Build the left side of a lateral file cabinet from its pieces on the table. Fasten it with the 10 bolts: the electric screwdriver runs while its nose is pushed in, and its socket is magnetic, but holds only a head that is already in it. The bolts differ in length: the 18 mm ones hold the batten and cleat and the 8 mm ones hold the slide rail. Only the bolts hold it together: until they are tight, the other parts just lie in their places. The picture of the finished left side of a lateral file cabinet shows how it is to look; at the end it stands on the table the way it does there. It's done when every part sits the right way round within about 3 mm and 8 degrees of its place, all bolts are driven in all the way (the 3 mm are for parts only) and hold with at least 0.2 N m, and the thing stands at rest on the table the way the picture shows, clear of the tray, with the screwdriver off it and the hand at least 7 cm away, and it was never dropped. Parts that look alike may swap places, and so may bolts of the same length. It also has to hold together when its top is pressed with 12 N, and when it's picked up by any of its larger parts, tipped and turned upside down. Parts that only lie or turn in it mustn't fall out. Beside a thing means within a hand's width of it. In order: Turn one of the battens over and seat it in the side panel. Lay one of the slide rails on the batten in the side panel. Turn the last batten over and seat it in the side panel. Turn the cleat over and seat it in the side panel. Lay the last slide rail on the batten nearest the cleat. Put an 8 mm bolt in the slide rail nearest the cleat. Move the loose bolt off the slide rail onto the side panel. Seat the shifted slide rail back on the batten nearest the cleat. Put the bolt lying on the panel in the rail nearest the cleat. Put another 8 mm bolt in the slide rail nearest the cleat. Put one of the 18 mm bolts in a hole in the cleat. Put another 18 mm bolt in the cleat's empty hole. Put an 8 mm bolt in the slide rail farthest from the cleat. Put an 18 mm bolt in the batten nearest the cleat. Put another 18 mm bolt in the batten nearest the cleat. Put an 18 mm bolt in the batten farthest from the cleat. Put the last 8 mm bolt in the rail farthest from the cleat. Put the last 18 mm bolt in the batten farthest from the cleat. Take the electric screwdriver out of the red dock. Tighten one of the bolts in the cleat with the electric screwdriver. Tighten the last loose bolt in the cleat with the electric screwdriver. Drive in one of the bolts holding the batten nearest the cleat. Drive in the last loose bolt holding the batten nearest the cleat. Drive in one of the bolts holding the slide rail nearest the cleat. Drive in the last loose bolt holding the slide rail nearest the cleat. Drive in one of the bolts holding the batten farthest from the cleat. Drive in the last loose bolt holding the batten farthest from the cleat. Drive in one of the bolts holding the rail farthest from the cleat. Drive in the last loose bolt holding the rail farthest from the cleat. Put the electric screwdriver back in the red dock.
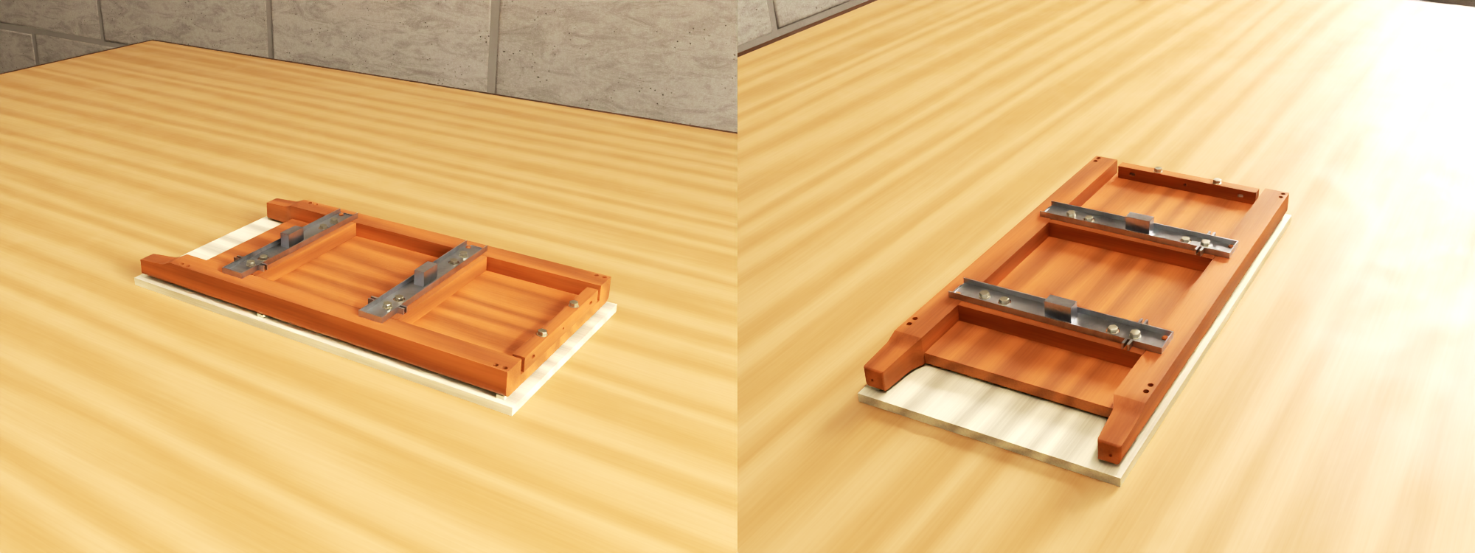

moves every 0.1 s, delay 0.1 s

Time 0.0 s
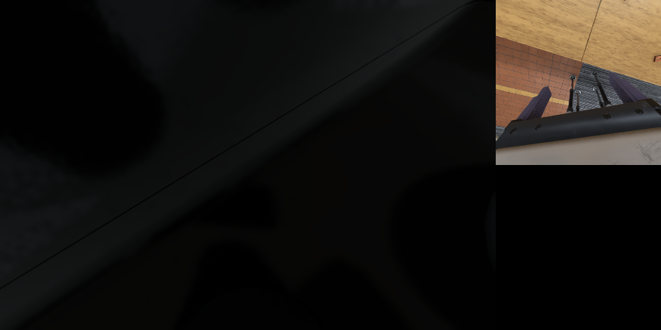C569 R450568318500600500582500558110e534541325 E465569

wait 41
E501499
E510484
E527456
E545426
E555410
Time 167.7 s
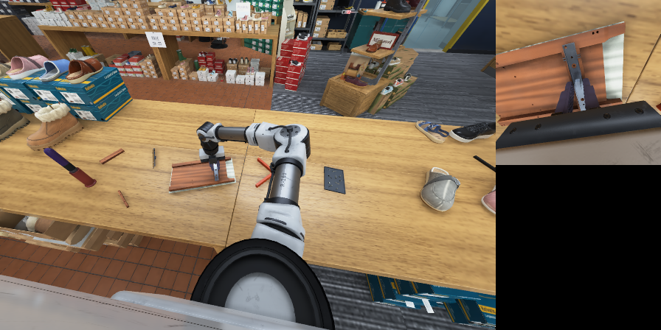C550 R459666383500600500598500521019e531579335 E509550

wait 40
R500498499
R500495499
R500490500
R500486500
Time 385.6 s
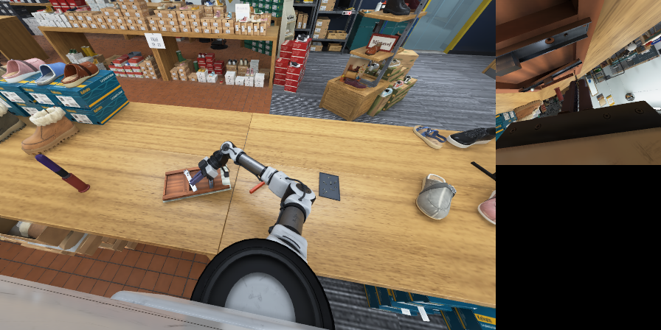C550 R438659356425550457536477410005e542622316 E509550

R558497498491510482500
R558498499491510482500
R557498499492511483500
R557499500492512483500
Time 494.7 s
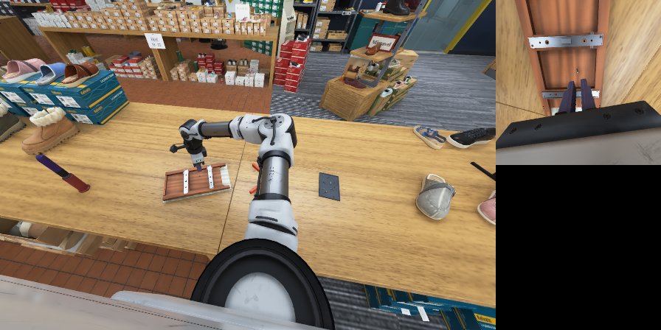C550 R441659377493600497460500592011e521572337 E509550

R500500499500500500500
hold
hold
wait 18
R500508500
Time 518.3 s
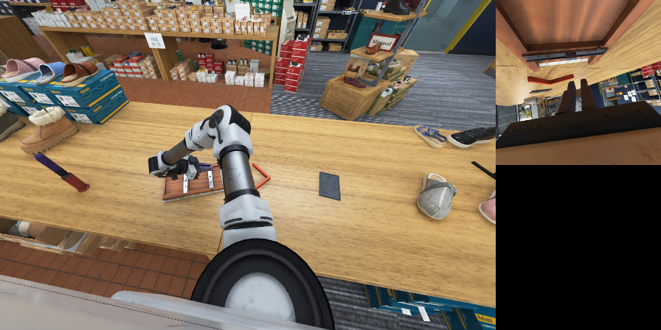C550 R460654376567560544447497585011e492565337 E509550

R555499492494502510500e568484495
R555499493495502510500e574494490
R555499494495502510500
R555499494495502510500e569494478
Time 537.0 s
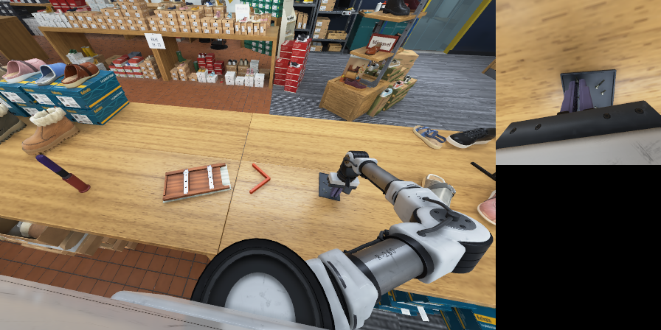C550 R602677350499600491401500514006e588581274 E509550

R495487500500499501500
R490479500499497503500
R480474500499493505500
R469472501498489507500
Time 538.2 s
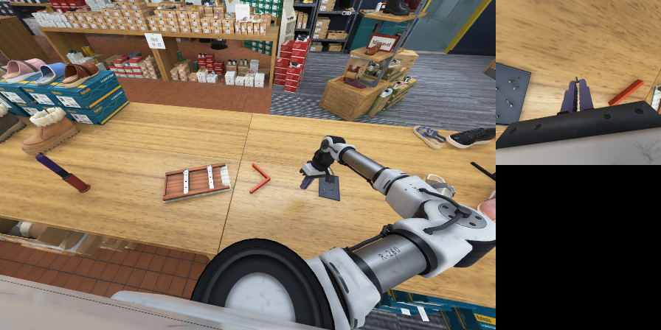C550 R558661351473595483411468466006e588577275 E509550

R443498500503482514500
R444497501504483514500
R444496502504483514500
R444497503505483514500
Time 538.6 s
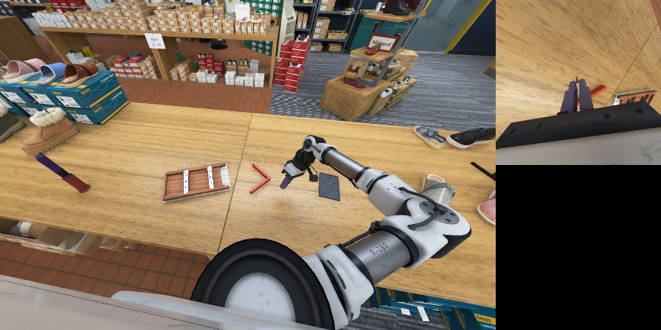C550 R535660351460589479431455444006e586584280 E509550

R443498503505484515500
R444498503506485515500
R444499502507485515500
R443500501508485515500
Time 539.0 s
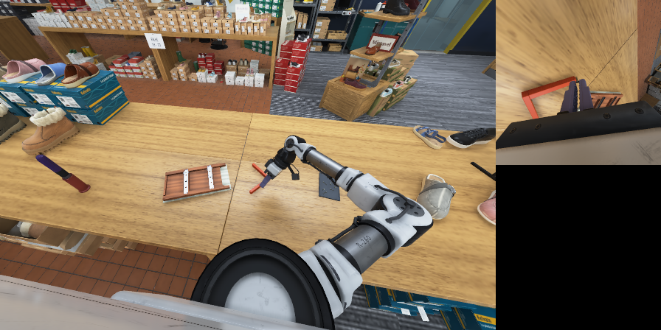C550 R512659352448581474456449427006e582592287 E509550

R442502501508485516500
R442504501508486516500
R444504501508487516500
R445504501509487516500
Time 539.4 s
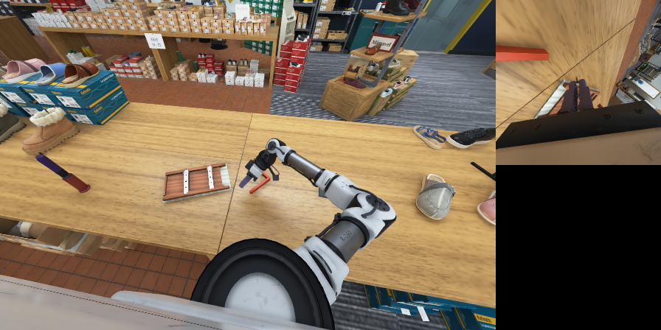C550 R488660353437572471484451414006e576603294 E509550

R445504501510487516500
R444504501511488516500
R444503502511489516500
R443503503511489516500
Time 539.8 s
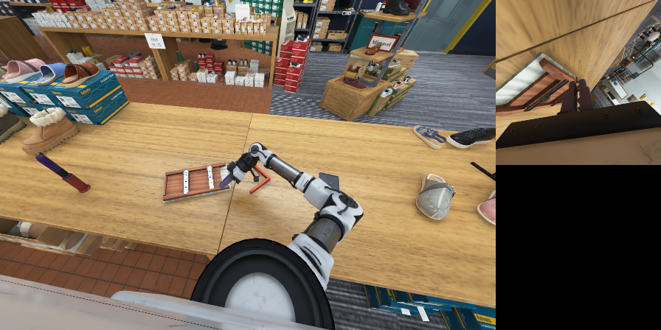C550 R466661353427561468510463408006e566615301 E509550

R443503504512490516500
R443504501512491516500
R445503501512492516500
R447504501512492516500
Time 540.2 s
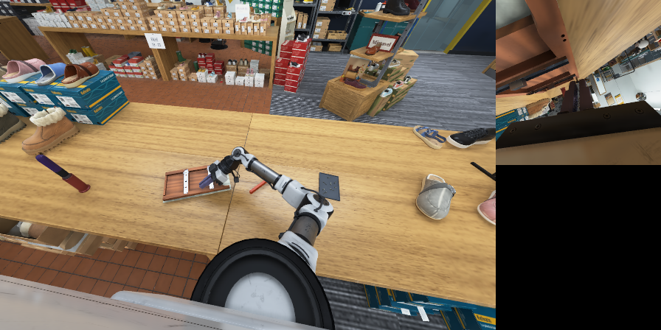C550 R442663354420549465530483406006e552625307 E509550

R455506501510494514500
R466508500507496510500
R481508500505498506500
R492507500
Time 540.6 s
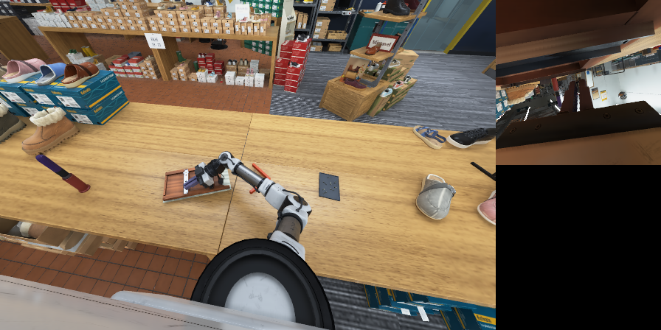C550 R426665354415539464539500408006e538633310 E509550

hold
R500502500
hold
hold
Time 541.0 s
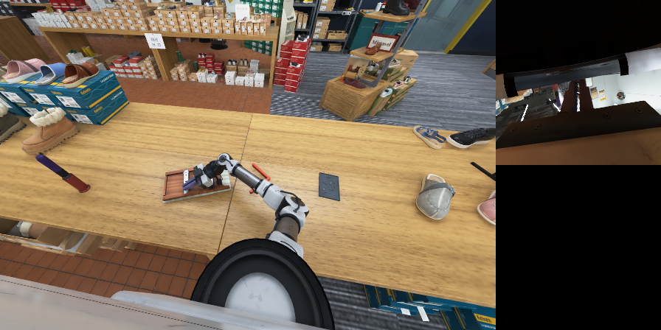C550 R424667355415538464540503408006e536635310 E509550

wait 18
R501500500
hold
hold
hold
hold
hold
hold
hold
hold
R500501500
R500502500
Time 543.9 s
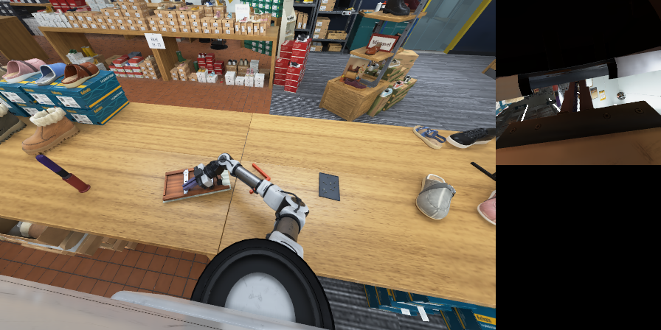C550 R424667355415538464540503408006e537635310 E509550

hold
R499502499
R500502500
R500503500
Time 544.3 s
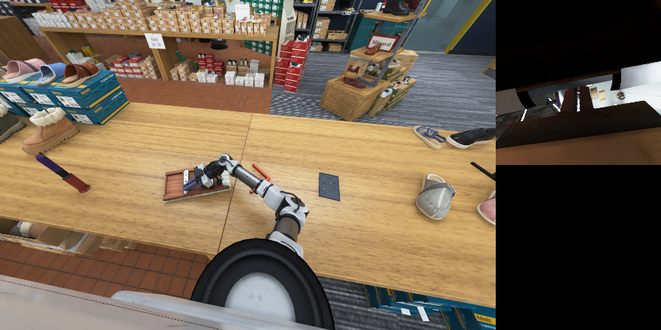C550 R424667354415538464540503408006e536635310 E509550

hold
R500502499
hold
hold
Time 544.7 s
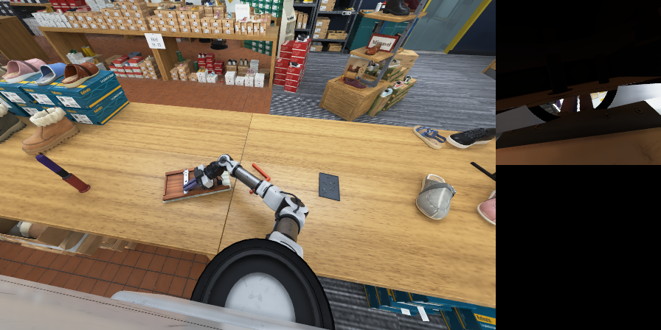C550 R425668354415538464540503408006e536635310 E509550

hold
hold
hold
hold
hold
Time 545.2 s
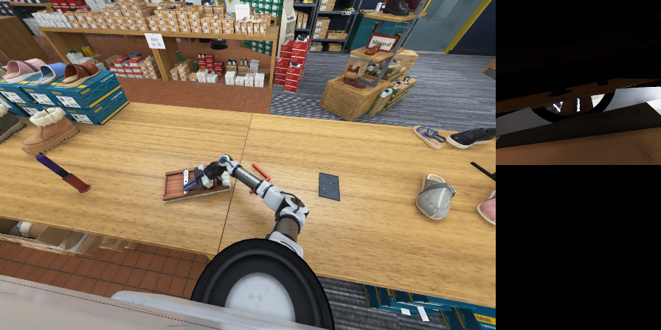C550 R425668354415538464540503408006e536635310 E509550

R500500500500500500514
R500500500500500500505
hold
hold
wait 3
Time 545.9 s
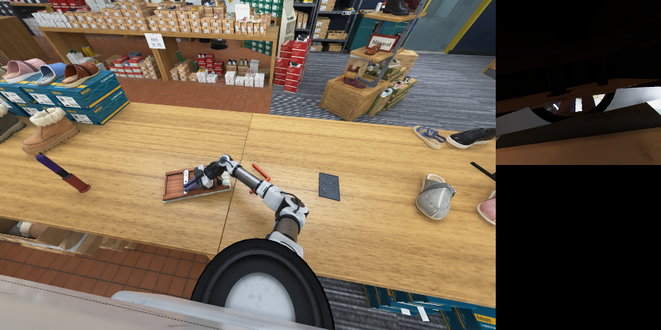C550 R425668354415538464540503408011e536635310 E509550

hold
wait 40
R500498500
R500495500
R502491500500500499500
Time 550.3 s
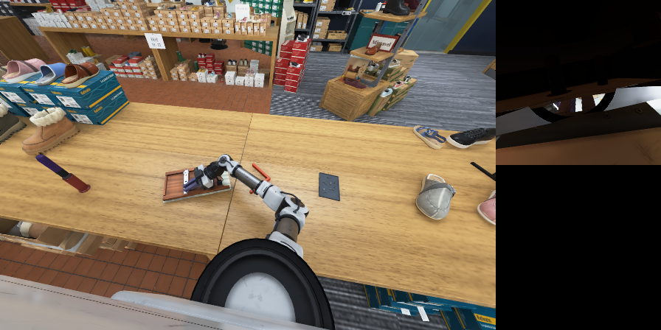C550 R425668354415538464540503408011e536635310 E509550

R508488500499500497500
R518487501498500494500
R532489501497500489500
R544492501497500485500
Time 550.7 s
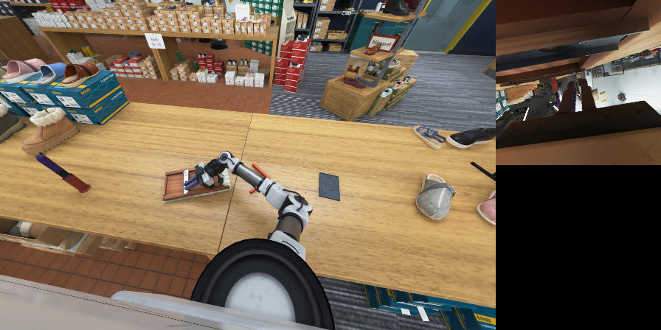C550 R428664354417542464540500408011e540632311 E509550

R553495501496501482500
R557498501496501481500
R558499502496501480500
R558499503496501480500
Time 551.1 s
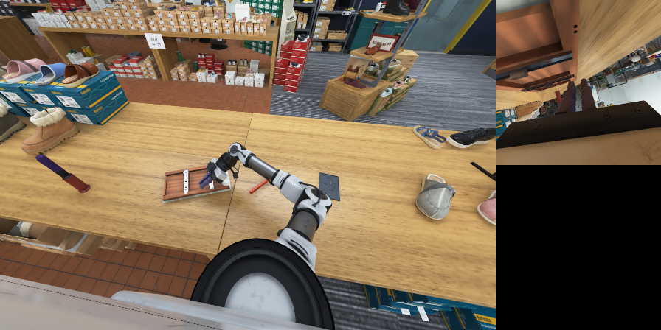C550 R448662355428558463537486408011e552621311 E509550

R558498503496502480500
R558498502497502480500
R557499502497502479500
R557499501497502479500
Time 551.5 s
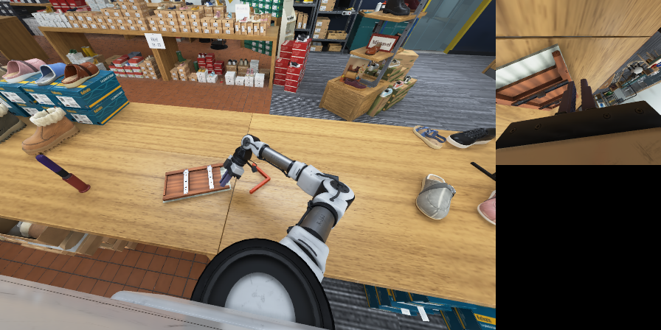C550 R472661356445574461528472408011e562608309 E509550

R556499501498503480500
R556499501498503480500
R556499501498503480500
R557499500499503479500
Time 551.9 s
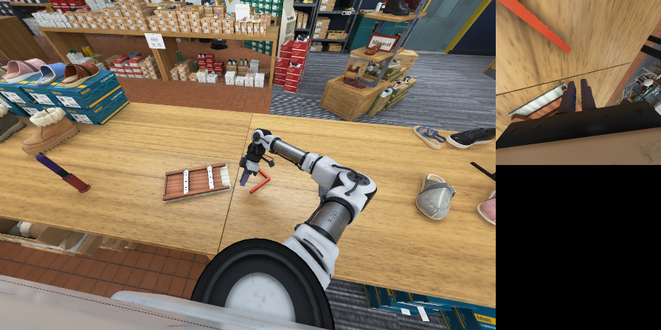C550 R495661356467585460515463408011e568595308 E509550

R556499500499503479500
R556500500500503480500
R557501501500504480500
R557501500500503480500
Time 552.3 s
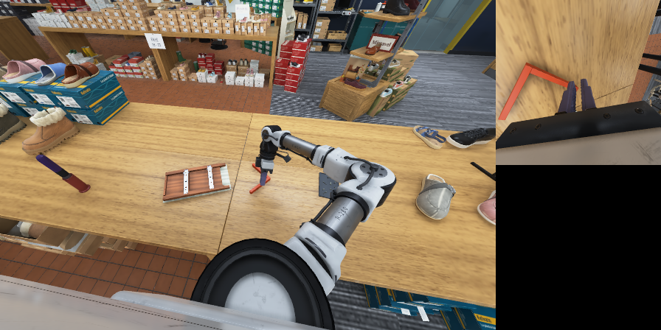C550 R519660356490591460499460408011e572585306 E509550

R556501500501503479500e504485495
R556502500502503479500
R555502502502504480500
R556500504502504480500
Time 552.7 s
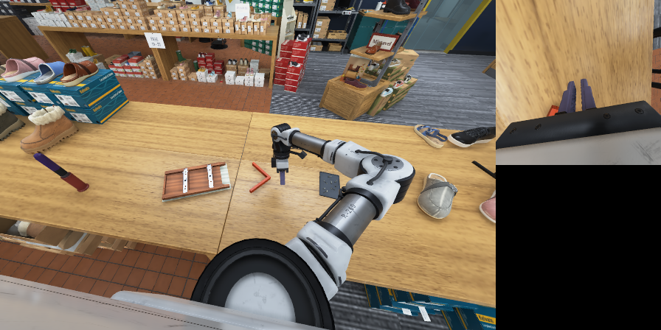C550 R543658356515591461484463408011e575575303 E509550

R557502504502503480500
R558502503503503480500
R558502503504503480500
R558502502504503480500
